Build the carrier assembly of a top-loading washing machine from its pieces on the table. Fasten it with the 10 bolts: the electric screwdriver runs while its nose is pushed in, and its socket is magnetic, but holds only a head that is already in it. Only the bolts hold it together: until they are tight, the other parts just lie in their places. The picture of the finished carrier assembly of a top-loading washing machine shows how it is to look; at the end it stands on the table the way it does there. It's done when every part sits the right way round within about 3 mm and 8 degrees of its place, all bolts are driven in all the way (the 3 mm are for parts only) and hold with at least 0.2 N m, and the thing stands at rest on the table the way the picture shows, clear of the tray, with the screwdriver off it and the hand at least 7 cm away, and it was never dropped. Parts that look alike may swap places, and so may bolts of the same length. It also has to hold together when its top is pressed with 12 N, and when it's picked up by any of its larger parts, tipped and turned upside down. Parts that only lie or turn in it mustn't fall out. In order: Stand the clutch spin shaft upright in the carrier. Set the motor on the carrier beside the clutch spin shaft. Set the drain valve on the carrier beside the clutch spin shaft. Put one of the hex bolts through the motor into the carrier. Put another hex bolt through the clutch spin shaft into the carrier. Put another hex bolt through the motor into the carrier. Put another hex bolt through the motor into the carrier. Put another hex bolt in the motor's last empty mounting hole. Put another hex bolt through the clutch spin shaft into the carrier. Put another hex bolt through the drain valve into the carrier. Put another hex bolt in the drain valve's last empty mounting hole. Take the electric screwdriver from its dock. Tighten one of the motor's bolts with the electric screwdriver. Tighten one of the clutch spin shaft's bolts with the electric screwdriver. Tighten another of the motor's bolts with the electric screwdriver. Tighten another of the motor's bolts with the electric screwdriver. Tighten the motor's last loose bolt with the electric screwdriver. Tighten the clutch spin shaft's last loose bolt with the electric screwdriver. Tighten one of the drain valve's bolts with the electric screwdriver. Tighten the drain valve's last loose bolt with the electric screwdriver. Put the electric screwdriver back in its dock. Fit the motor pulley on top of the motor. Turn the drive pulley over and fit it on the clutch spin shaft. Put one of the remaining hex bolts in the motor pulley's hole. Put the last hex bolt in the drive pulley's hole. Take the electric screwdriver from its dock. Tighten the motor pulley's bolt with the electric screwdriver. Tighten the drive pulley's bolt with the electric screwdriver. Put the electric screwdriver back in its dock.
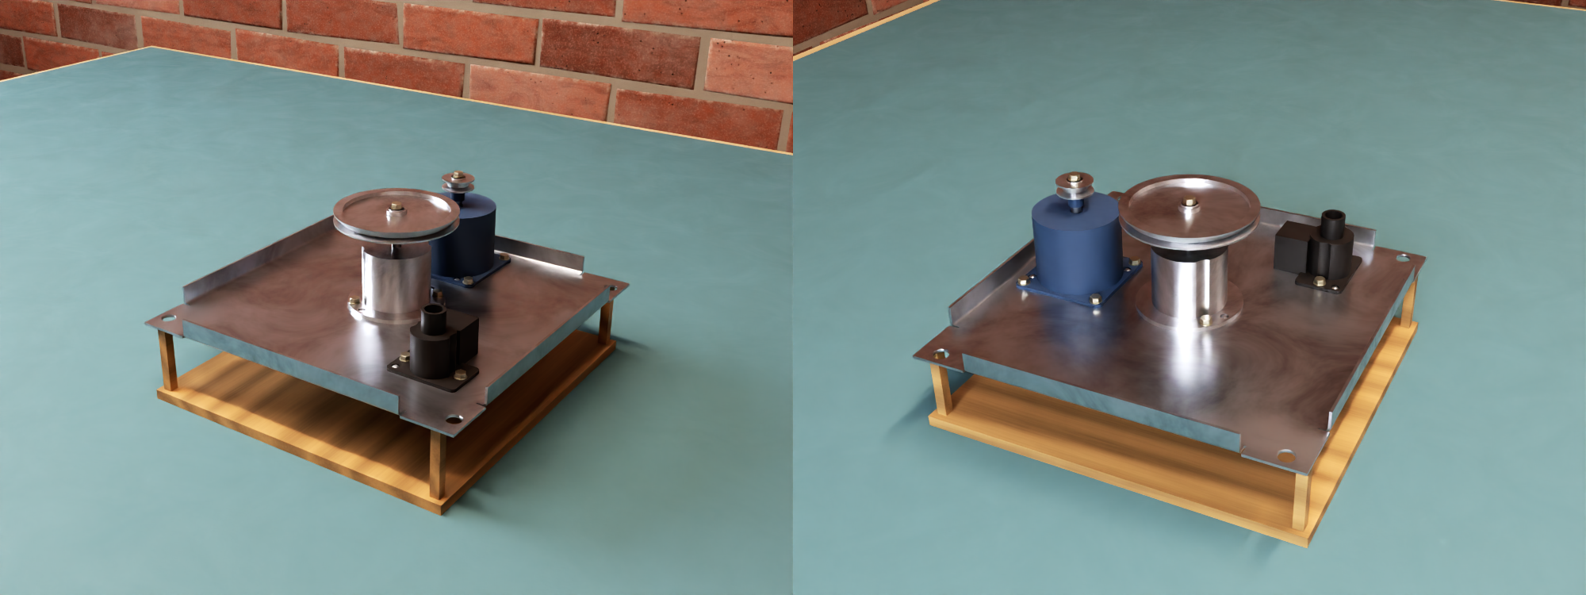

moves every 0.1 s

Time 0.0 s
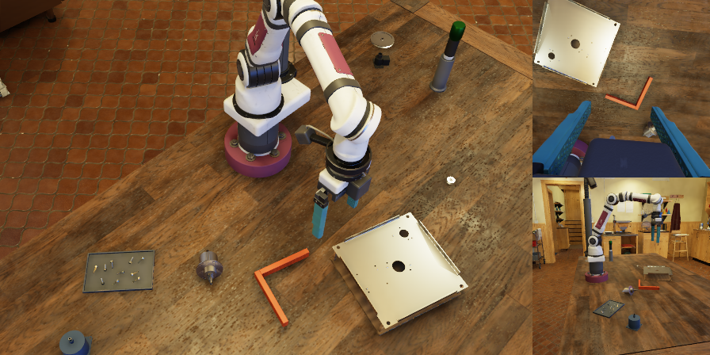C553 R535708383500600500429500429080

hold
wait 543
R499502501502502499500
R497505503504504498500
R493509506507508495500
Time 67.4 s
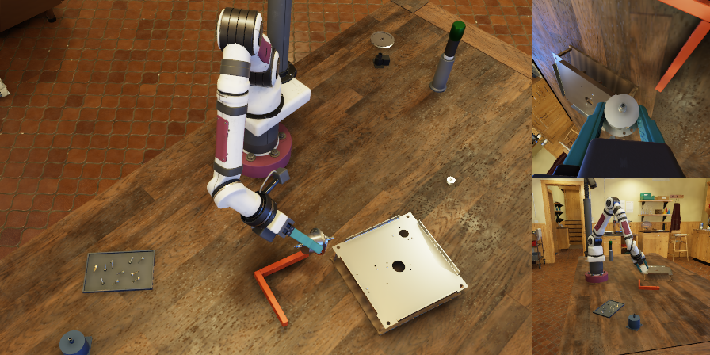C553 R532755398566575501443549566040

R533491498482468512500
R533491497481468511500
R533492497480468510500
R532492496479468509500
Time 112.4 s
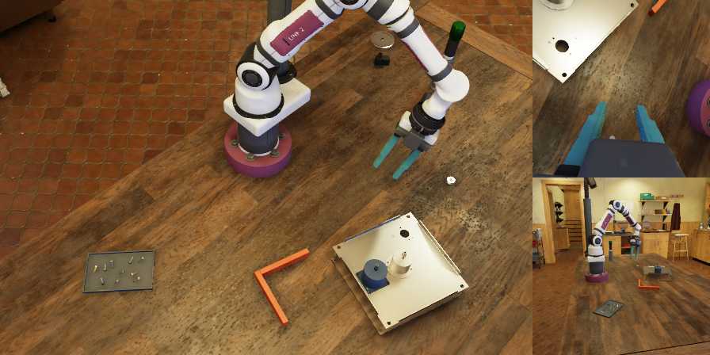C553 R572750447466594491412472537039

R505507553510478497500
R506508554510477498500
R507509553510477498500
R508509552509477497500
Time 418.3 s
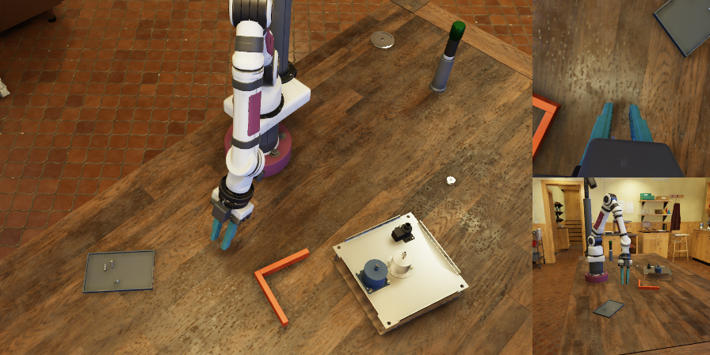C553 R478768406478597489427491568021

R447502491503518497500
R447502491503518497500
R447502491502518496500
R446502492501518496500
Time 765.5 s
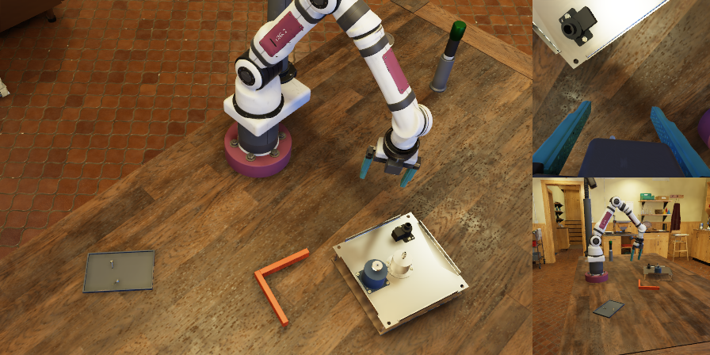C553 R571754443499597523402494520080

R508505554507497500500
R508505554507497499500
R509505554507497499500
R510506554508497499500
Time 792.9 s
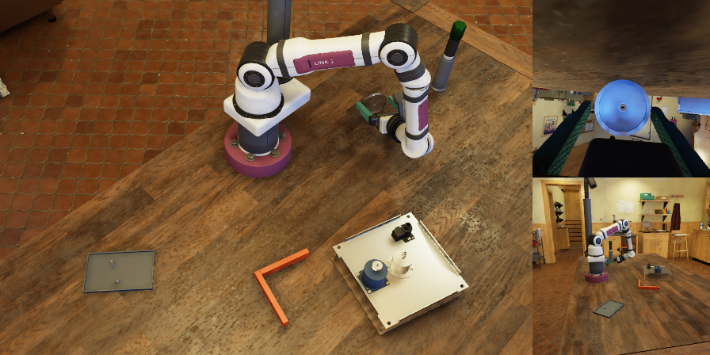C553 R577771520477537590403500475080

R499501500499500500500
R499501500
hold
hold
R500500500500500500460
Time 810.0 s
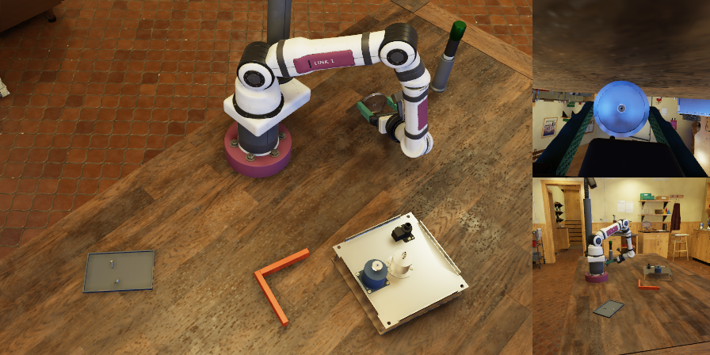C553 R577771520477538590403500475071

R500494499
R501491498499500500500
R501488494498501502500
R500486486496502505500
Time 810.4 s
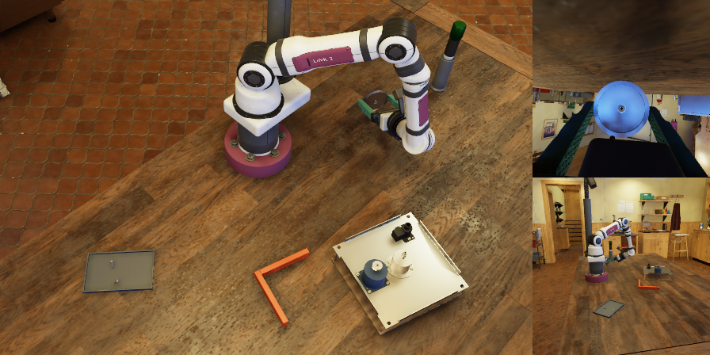C553 R577767518477539589403499476071

R500486476493504508500
R500488466489506511500
R500491458486507513500
R500494450483509515500
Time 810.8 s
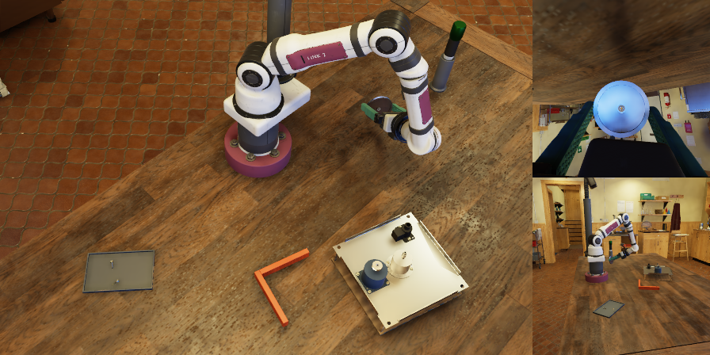C553 R577763507479547586402485484071

R500496446482510516500
R499495445481511516500
R499495444481512515500
R499495444481513514500
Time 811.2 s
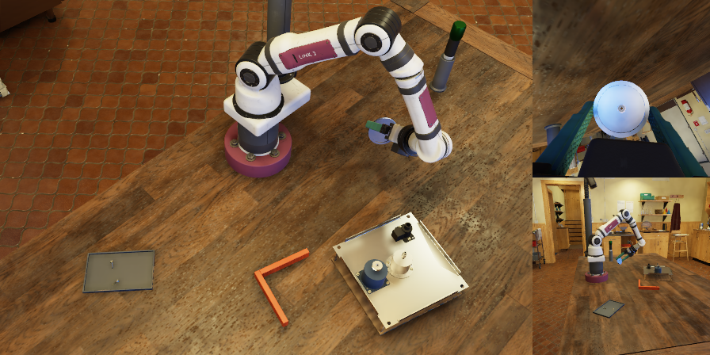C553 R577760482479565573409460509071

R499495444481514514500
R500494444481515513500
R500494444481516512500
R500494444481516512500
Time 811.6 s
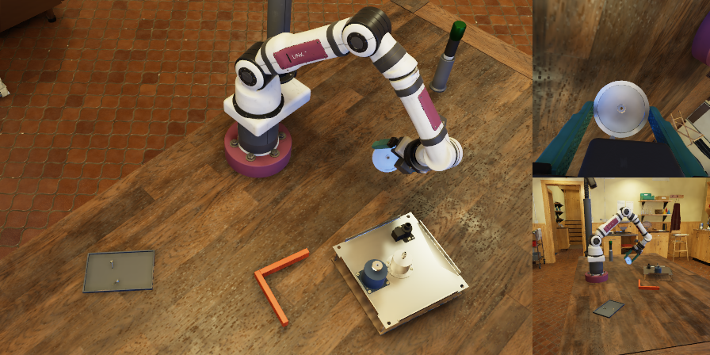C553 R577758459481578559423451540071

R500494443481517511500
R501494444482518509500
R500493444482518508500
R500493443481519508500
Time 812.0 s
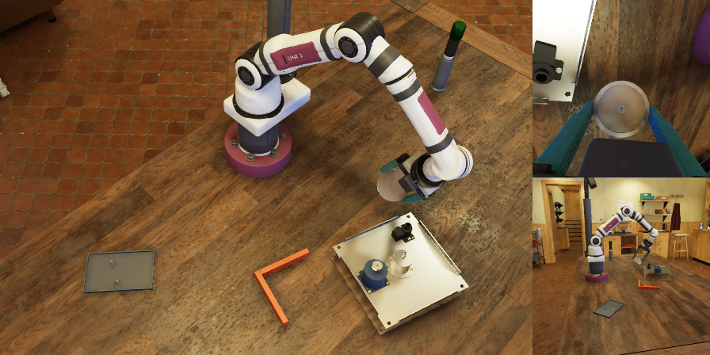C553 R577755435482589543444455569071

R500493443481519507500
R500494444482519505500
R500494445482519504500
R499495448483518503500
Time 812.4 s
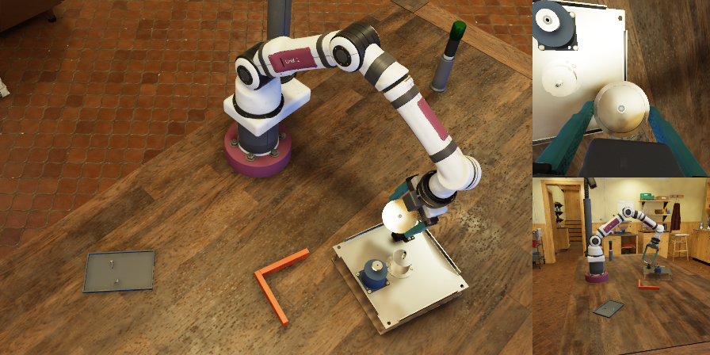C553 R577752415484595527466469589071

R499497453485517503500
R500500463488513502500
R501503473491509501500
R501506483494506500500
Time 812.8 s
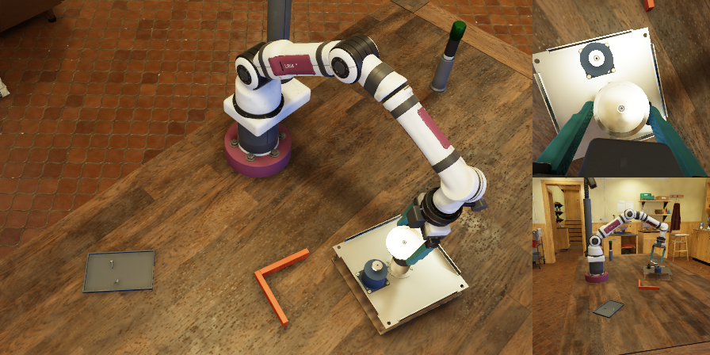C553 R577751396485598512489487598071

R500506491496503500500
R500505497
R501504499
hold
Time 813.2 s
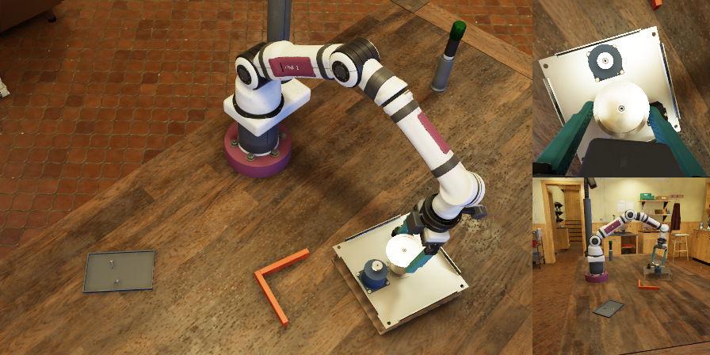C553 R577754394485598509492490599071

hold
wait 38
R500501500
R500502500
R501502500
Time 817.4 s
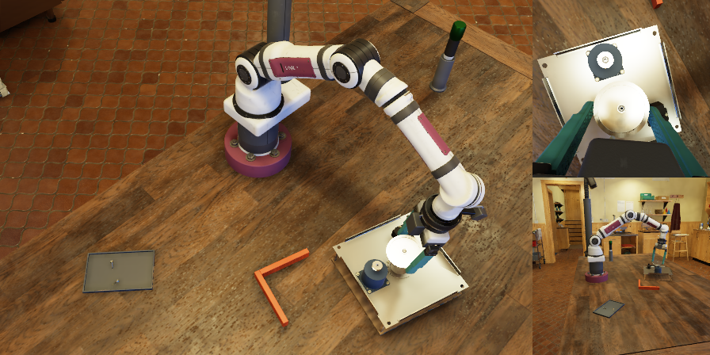C553 R577754394485598509492490599071

R501502500
R501502500
hold
R502502501
hold
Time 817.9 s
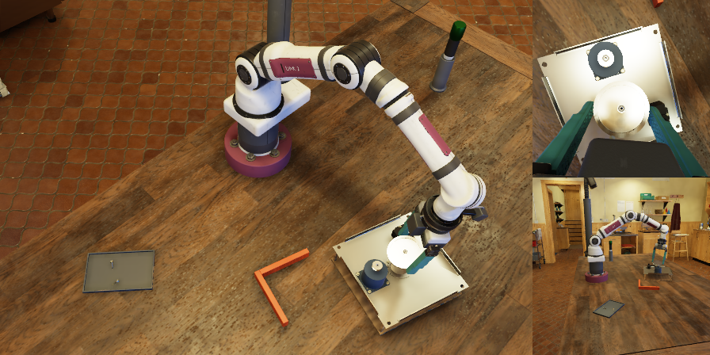C553 R577755394484598508492490599071

R502502501499500501500
R502501501498501503500
R502501501497500506500
R502501501496500507500
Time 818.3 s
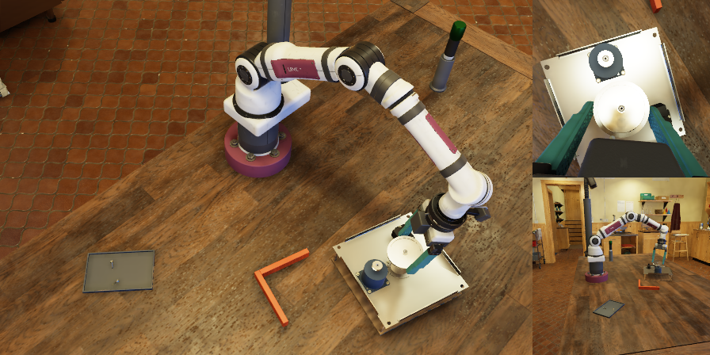C553 R577755394477597504492494599071

R501501501496500508500
R501501501496500508500
R501501501496500508500
R501500501496501507500
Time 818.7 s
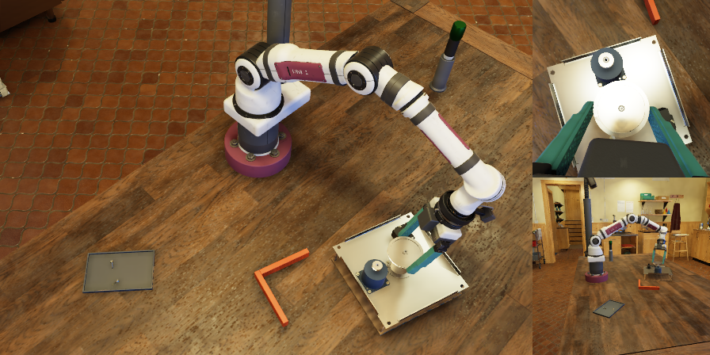C553 R577755394466594499493499600071

R501501501498500504500
R501502501500500502500
R501504501
R501504501
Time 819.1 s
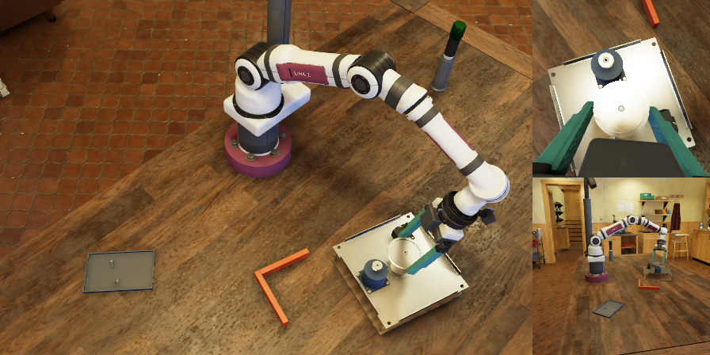C553 R577756394462592497493501600071

R501503501
hold
hold
hold
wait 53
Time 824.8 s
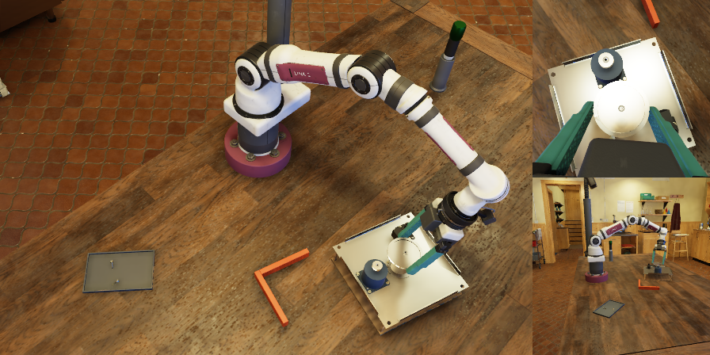C553 R577756394462592497493501600071

hold
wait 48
R501502501500500499514
hold
hold
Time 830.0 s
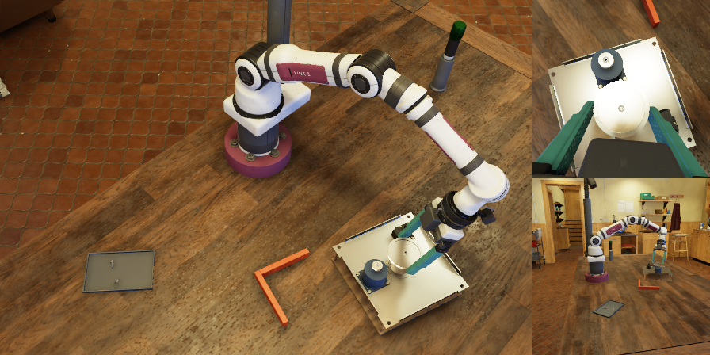C553 R578756394462592496493501600077

hold
hold
R500499499
R500497499
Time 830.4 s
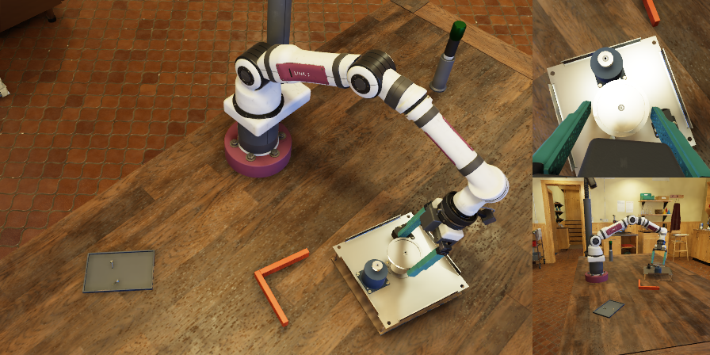C553 R578756394462593497493501600080

R501495500
R502492500
R502489500501500500500
R499487501503501499500
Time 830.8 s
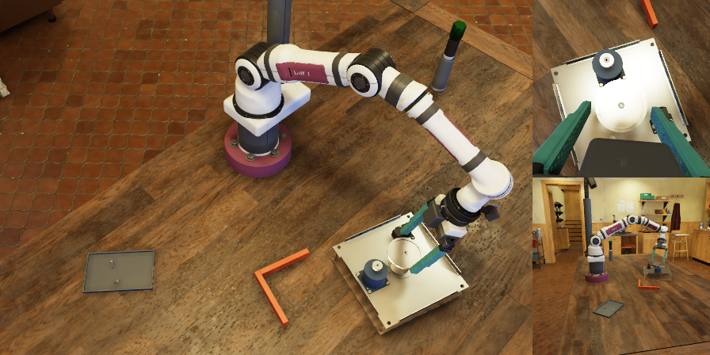C553 R578753394463593498493500600080

R492487503505502498500
R484488505508502497500
R474492506512504494500
R465495507515506492460
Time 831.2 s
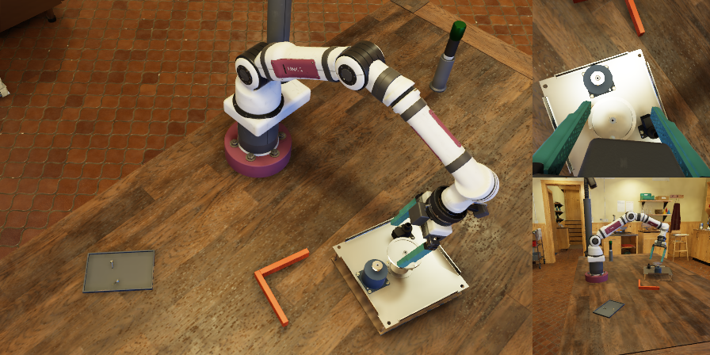C553 R570748396470595512497487599080

R457497508517507490460
R453498508518507488460
R452499507517508486460
R452501507515509484460
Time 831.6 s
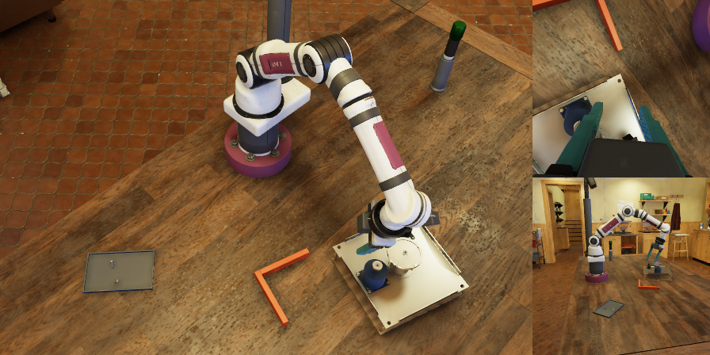C553 R551748399490593536502464593041

R453503506512510483466
R453505505510511482500
R454507505507512481500
R453508504505513480500
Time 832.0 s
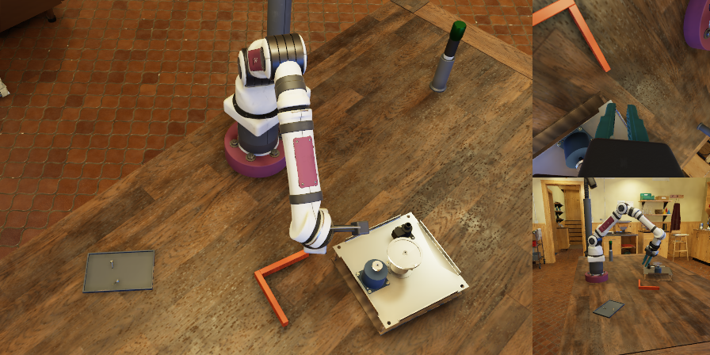C553 R532750401523585547505451587014

R453509504502513480500
R453509504500514481500
R453509503497516482500
R453509501495517482500
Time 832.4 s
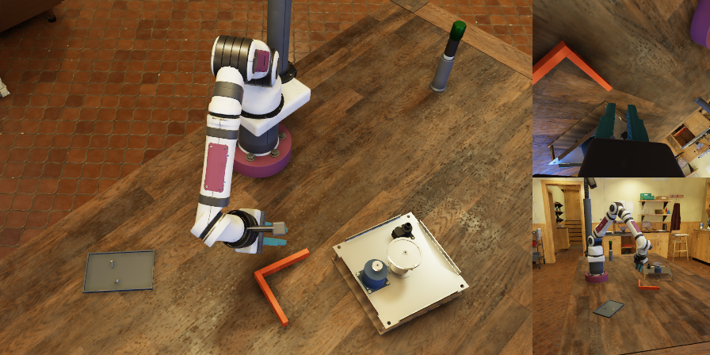C553 R512754402556575537510450586014

R452509500493518483500
R451508499492519485500
R451509499490519487500
R452510498488520489500
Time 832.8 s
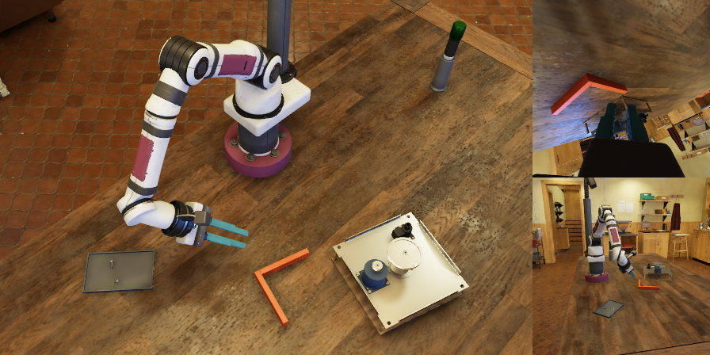C553 R492757401578562509524458588014

R451511497487522491500
R451512496487523493500
R449512496486524495500
R447512495486525497500
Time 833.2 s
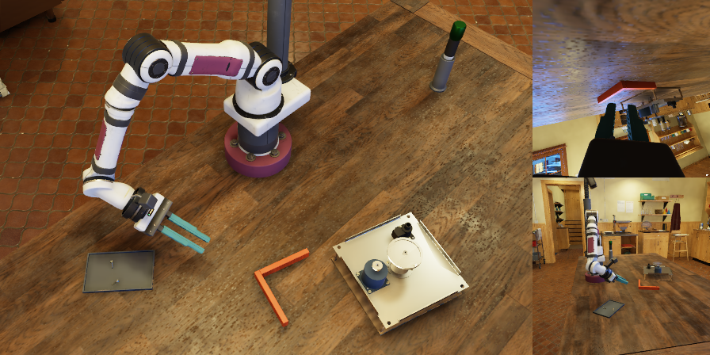C553 R474761400581553475545470584014

R446512496487526499500
R445513497487526501500
R443512497488527503500
R443511498489528504500
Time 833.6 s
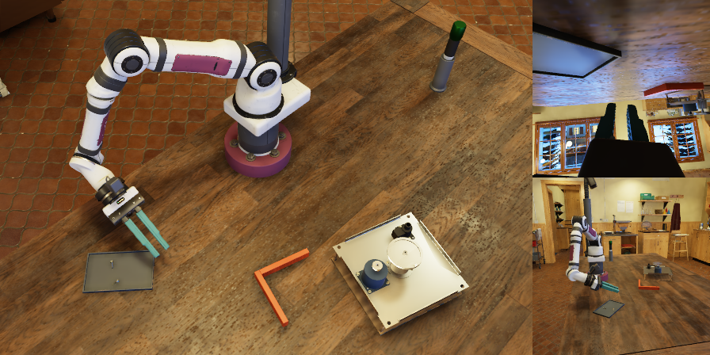C553 R448766398562543434577485563014

R445511499491528506500
R447512500493527507500
R455513500495523506500
R463513501496519505500
